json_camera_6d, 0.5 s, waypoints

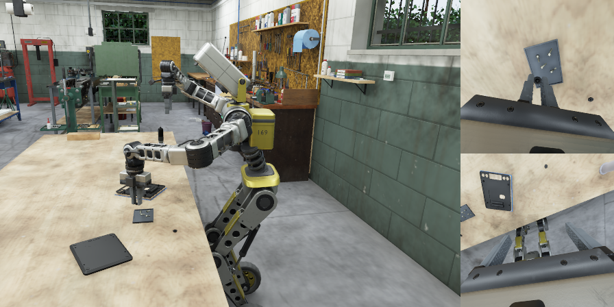R -309 -220 1743, -2 96 27, -6 -27 96, 110. L -367 187 1368, -2 96 29, 96 10 -26, 15. Base. Camera 1395, 2 -96 -28
{"right": {"position": [-0.309, -0.220, 1.743], "rotation": [-0.998, -0.007, -0.060, -0.056, -0.273, 0.960], "gripper": 0.110}, "left": {"position": [-0.367, 0.187, 1.368], "rotation": [0.281, -0.268, 0.922, 0.960, 0.100, -0.263], "gripper": 0.015}, "base": [0.000, 0.000, 0.000]}

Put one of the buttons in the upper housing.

{"right": {"position": [-0.309, -0.220, 1.743], "rotation": [-0.998, -0.007, -0.060, -0.056, -0.272, 0.961], "gripper": 0.110}, "left": {"position": [-0.474, 0.137, 1.536], "rotation": [0.288, -0.262, 0.921, 0.957, 0.101, -0.271], "gripper": 0.009}, "base": [0.000, 0.000, 0.000]}
